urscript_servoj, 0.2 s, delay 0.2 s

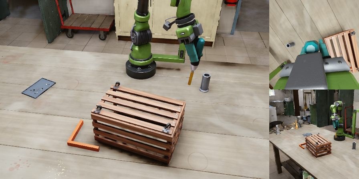R joints -37 4 -9 92 -3 76 -66, 351 256 320, 17 39 -91, 93 -37 1, 34. Camera 1207 175 805, -78 -14 -61, -17 99 -1
servoj([-0.6455, 0.0646, -0.1590, 1.6133, -0.0587, 1.3328, -1.1535])
rq_move(163)

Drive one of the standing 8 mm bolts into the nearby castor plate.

servoj([-0.5589, 0.1879, -0.2248, 1.4827, -0.0033, 1.2620, -1.0223])
rq_move(190)
